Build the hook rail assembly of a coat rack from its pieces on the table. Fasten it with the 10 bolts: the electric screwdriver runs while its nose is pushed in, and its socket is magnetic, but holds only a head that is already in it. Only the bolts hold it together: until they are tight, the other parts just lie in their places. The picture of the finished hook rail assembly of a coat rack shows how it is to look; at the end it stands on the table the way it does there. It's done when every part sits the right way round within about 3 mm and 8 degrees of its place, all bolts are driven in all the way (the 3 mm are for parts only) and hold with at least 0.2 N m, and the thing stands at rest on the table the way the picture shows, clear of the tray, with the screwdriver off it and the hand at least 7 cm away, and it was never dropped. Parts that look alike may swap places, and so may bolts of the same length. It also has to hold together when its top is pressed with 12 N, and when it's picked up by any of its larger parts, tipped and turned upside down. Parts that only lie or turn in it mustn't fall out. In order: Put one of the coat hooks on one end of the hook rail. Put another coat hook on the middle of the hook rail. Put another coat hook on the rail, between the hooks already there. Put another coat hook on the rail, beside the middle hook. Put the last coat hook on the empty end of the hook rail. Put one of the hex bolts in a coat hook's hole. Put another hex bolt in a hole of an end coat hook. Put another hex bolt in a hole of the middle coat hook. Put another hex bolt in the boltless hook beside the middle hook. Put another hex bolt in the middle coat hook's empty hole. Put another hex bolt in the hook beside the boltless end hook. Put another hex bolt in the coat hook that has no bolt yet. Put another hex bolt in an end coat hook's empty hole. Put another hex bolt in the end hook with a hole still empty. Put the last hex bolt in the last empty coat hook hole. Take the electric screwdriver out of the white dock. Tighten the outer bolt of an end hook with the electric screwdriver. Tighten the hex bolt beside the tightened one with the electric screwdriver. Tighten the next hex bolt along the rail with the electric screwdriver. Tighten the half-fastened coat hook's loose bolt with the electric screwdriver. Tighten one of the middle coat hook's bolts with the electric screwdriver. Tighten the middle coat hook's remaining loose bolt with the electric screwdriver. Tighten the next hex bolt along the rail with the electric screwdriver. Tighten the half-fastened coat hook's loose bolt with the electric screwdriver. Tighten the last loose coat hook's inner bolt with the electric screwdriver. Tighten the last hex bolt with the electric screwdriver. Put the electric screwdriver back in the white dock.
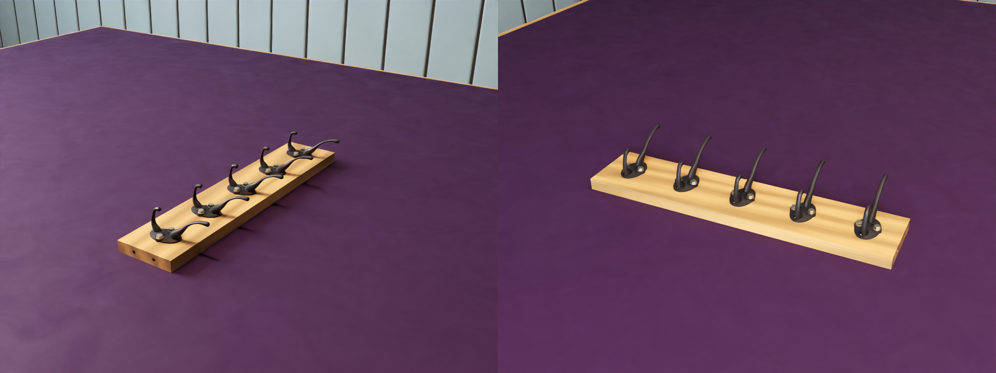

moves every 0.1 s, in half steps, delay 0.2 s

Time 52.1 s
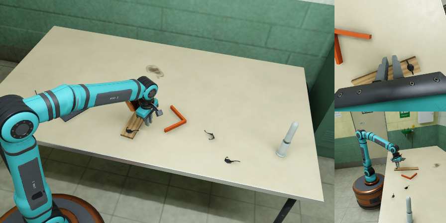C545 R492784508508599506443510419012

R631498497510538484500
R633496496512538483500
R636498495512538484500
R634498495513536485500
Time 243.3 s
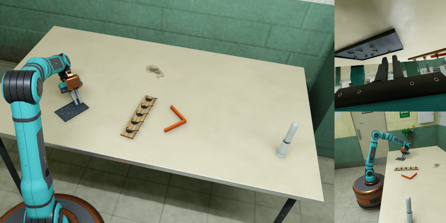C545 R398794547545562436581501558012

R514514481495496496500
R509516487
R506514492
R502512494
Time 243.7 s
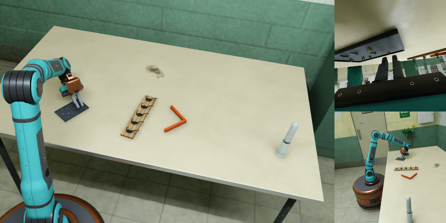C545 R400797544548559435580501560012

hold
R501504498
hold
R501498498500500500497
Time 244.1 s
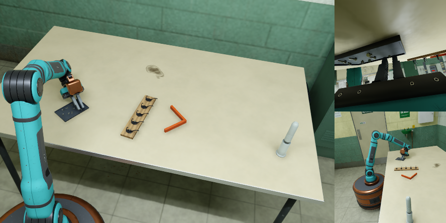C545 R401799544548559435580501560012

R500498497500500500508
hold
R500498497500500500497
hold
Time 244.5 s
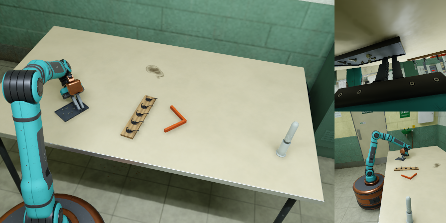C545 R401799544548559435580501560010

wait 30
R501494498
R500482497
R500468497
R502446497508504503500
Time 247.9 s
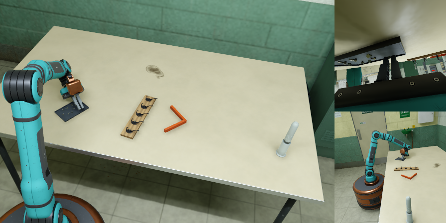C545 R401799544548559435580501560006

R512432497517510508500
R540434493528520513500
R569446486536528519500
R596466484541534521500
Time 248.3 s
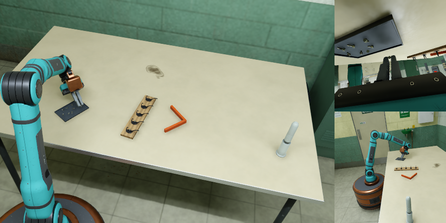C545 R402791544545562436582500558006

R608478483546536524500
R608486483552536522500
R607488481555536520500
R606492480557538518500
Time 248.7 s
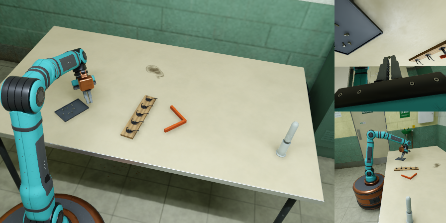C545 R416786542526580446591499542006

R604492483560540516500
R605494484562540511500
R606496487562542507500
R608496487562542503500
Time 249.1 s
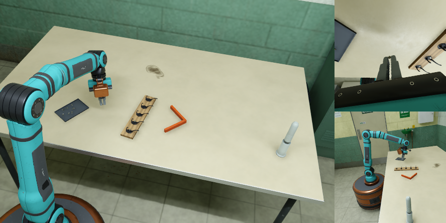C545 R433785539507595470598499521006

R610496488562544502500
R613498485560544498500
R614498484558544494500
R611500485552542493500
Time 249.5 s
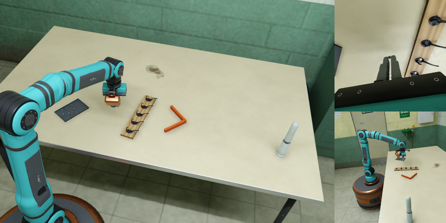C545 R450785538501600502600499498006

R603502485545540490500
R587506488535532491500
R571510487525524492500
R547518490515514494500
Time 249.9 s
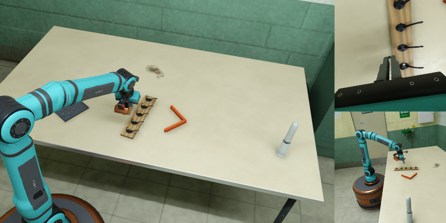C545 R467785536508596528597500475006

R527524493
R511530496
R503530497
R499528498
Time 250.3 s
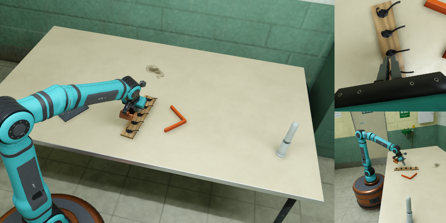C545 R475788534513593535594500467006

R499526496
hold
R499508498
hold
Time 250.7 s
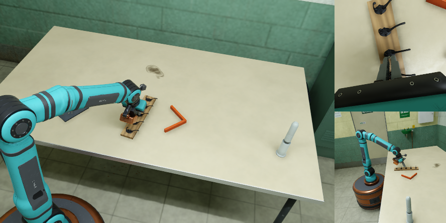C545 R475793534513592536594499467006

hold
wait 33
R499500498498500501500
R499500498494502502500
R499502498492502503500
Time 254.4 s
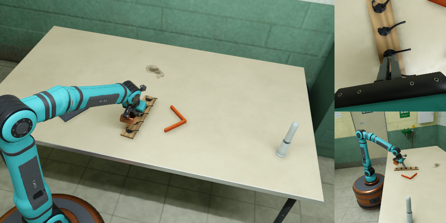C545 R475794534513593535594499467006

R498504501491502503500
R498504501491500503500
R498504501491500503500
hold
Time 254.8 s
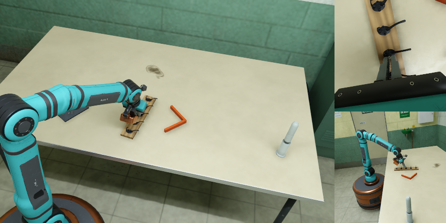C545 R475794534512594532594499466006

R499500498496500501500
R499500498
R499504498
R498506501
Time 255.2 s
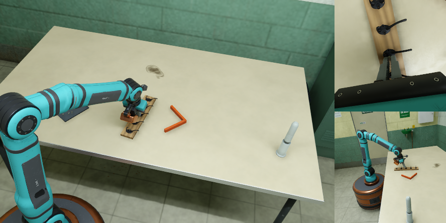C545 R475795534511595528594499466006

R498506501
R500504500
R499504498
R499504498
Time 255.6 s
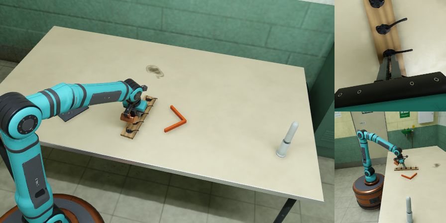C545 R475796534511595528594499466006

R499504496
R499504498
hold
R499502498
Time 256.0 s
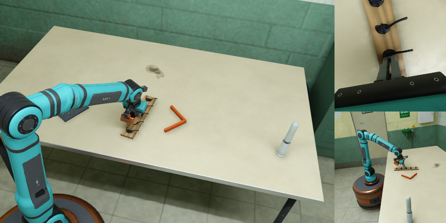C545 R475797534511595528594499466006

hold
R499502498
hold
hold
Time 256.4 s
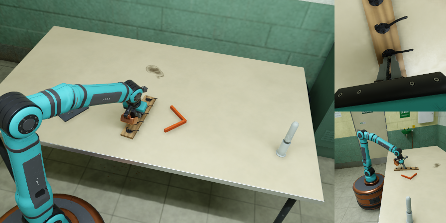C545 R475798534511595528594499466006

hold
hold
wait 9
R499498498500500500506
hold
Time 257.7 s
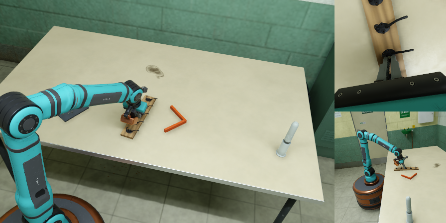C545 R475798534511595528594499466006

hold
hold
R497496499
R497494499
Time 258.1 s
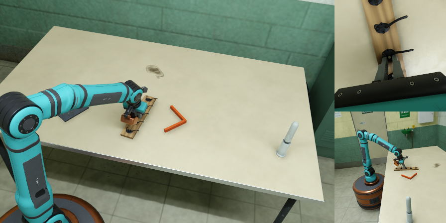C545 R476798534511595528594499466012

R497490497
R496486495
R496480495
R496480495
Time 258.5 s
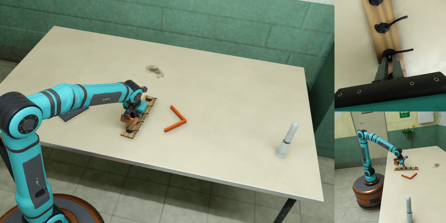C545 R475798534511595528594499466012

R498480494
R499484496
R499488496
hold
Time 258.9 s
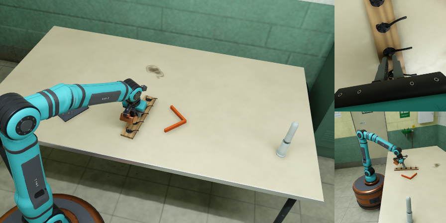C545 R475795533511595528594499466012

hold
hold
hold
hold
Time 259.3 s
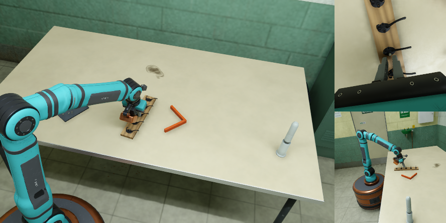C545 R475794533511595528594499466012

hold
hold
hold
hold
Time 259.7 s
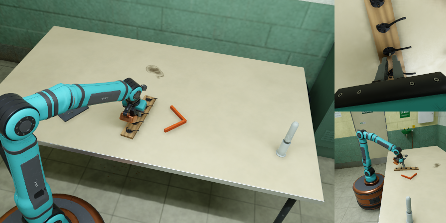C545 R475794533511595528594499466012

hold
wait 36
R499492498
R499478498
R492466501498498501500
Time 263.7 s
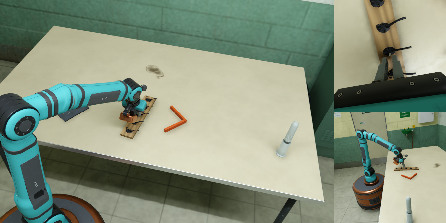C545 R475794533511595528594499466012

R474464505494492502500
R448472511486484503500
R417484517476472504500
R394492523468464504500
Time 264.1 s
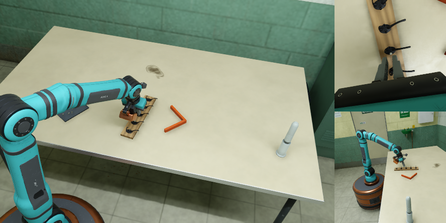C545 R474790533510596527594499467012

R381496527462460505500
R377498527458458504500
R379498526454456502500
R382500526452456502500
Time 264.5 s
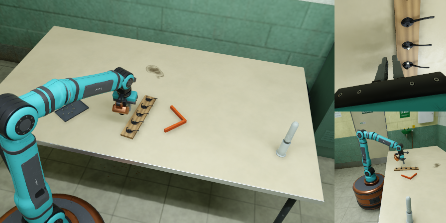C545 R459789536505599514599498483012

R383504527450456499500
R386504527450456496500
R388504526450458492500
R389500528451458491500
